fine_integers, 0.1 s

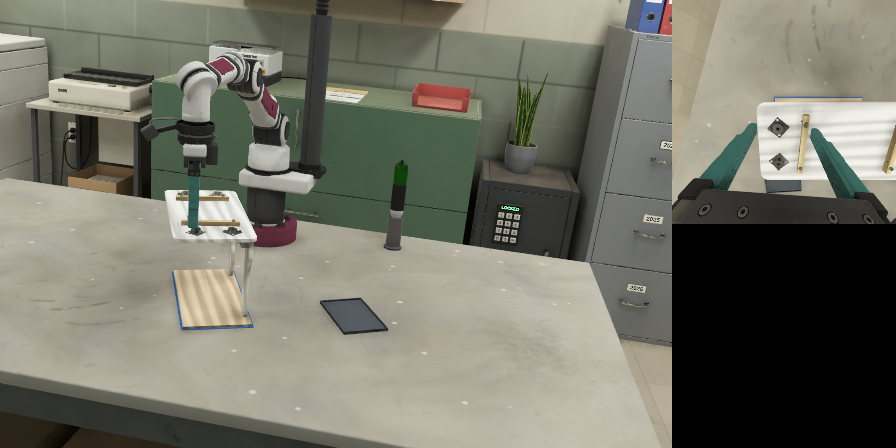R 537 5 226, 0 0 -100, -93 -36 0, 79. Camera 1778 473 669, -94 -15 -32, -19 98 9
53730,473,22597,-25860,17803,9,7858

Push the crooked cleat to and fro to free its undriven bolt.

53694,426,21864,-25860,17804,11,7858
